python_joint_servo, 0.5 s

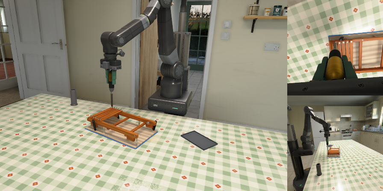R joints 27 26 92 0 62 -14, 419 -258 223, -1 0 -100, 23 97 0, 29. Torso joints 432. Base. Camera 1383 274 504, -90 -32 -31, -34 94 3
arm.servo_j([0.475, 0.454, 1.609, -0.002, 1.082, -0.238])
arm.gripper.move(0.029)
torso.move(0.432)
base.move(0.000, 0.000, 0.000)

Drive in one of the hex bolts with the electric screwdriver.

arm.servo_j([0.476, 0.454, 1.591, -0.005, 1.098, -0.039])
arm.gripper.move(0.019)
